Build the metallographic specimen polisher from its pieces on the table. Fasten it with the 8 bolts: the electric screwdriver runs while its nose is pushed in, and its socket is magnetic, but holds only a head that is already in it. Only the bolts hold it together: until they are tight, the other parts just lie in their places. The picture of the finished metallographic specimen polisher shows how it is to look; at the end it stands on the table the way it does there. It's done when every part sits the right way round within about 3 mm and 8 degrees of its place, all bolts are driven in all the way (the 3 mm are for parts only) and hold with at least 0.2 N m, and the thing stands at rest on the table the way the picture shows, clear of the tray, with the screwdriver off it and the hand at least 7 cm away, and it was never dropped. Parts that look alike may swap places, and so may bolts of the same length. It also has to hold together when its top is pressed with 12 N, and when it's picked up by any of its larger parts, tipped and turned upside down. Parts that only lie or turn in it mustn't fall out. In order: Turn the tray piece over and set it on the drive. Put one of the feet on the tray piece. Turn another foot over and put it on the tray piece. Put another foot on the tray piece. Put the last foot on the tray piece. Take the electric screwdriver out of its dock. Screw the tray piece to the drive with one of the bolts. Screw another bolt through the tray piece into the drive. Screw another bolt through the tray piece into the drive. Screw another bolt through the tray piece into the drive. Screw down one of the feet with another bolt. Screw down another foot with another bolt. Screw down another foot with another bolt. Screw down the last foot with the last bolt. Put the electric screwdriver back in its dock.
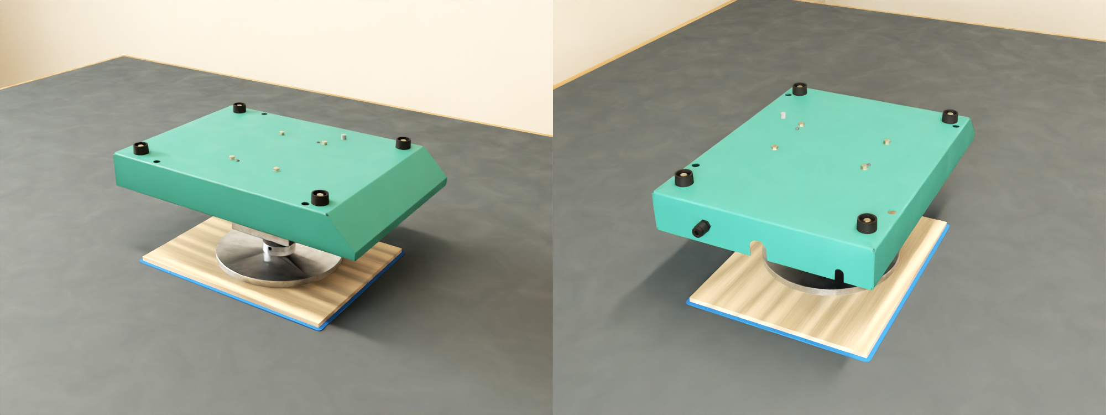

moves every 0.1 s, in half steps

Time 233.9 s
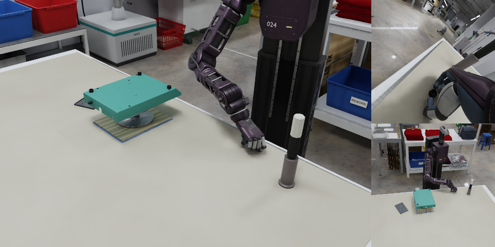C532 R558681501501600500570499429012t514522590i514557590m505537560r492534554l482533549e517633578

Rt500502500i500498500m500500497l501500498
Rt500502500r500500498l501500498
R502502500i500498500m500500497r500500498
Rt500502500r500500498l500500498
Ri500498500m500500498
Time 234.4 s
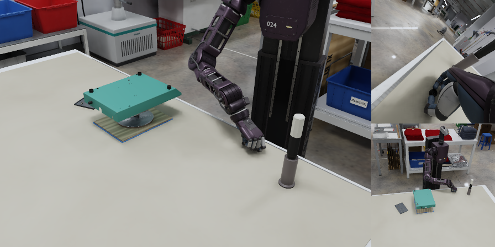C532 R558681501501600500570499429007t514525589i515554590m505537556r492533551l483533546e517633578

Rt500502500r500501498l500501499
Rt501502500i500498500l500501499
hold
Rt500502500r499501499
Rt500502500i500498500
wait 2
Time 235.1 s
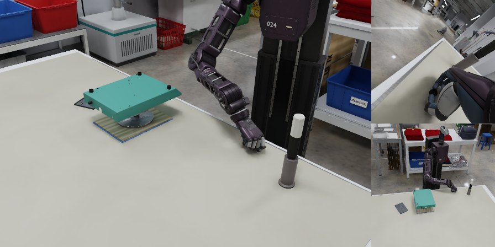C532 R558681501501600500570499429005t514527589i515552590m505537555r491535549l482534545e517633578

Rt500502500
Ri500498500
hold
Rt500503500
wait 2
Ri500497499
hold
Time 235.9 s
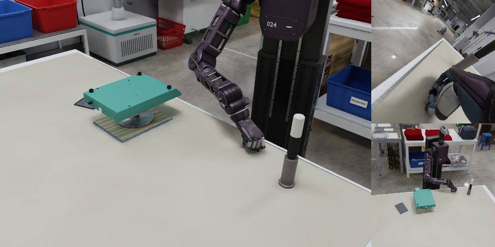C532 R558681501501600500570499429004t514527590i515552590m505537555r491535549l482534545e517633578

hold
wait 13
R502498500i500498500
R500482500
R492464499498504504500r500500501
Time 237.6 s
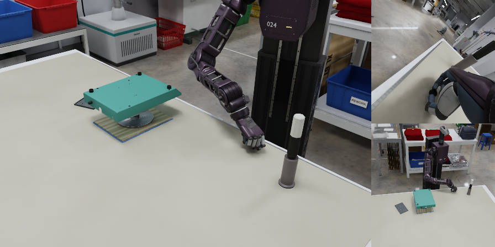C532 R558679501501600500570499429004t514528590i515552591m505537555r491535549l482534545e517633578

R470456499497514508500m500500501
R448456499493526511500l500500501
R428458499489534511500
R416462500485538511500
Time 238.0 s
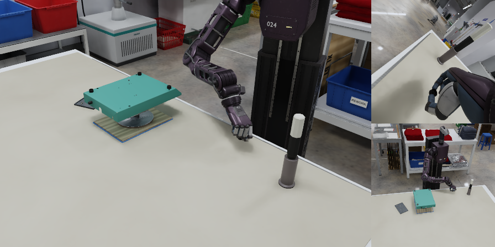C532 R547670501494600495557500418004t514528590i515552591m505537556r491535550l482534545e512631582

R412464500481536512500r500500501
R410462500477534510500
R409462498474530506500m500500501
R410462500474526502500
